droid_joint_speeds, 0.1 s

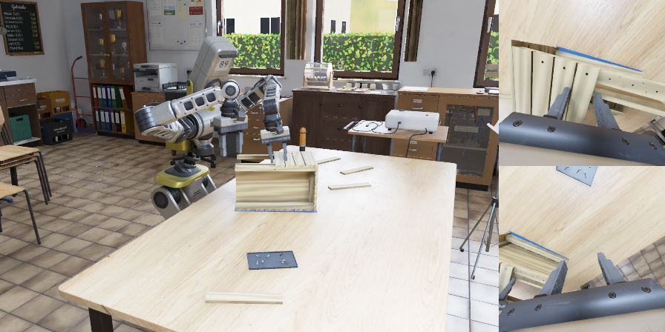R joints 139 68 -113 99 -69 109 56, 381 -369 292, 0 0 -100, -42 -91 0, 57. L joints 122 -11 -113 68 -59 80 6, 447 -98 203, 15 8 -99, -89 -42 -16, 44. Torso joints 315. Base. Camera 1053 -1594 662, -42 86 -29, 90 44 0

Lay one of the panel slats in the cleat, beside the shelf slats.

[0.00, 0.00, 0.00, 0.00, 0.00, 0.00, 0.00, 0.48, 0.04, 0.00, 0.04, -0.04, 0.03, 0.06, -0.03, 0.56, 0.000, 0.000, 0.000, 0.00]
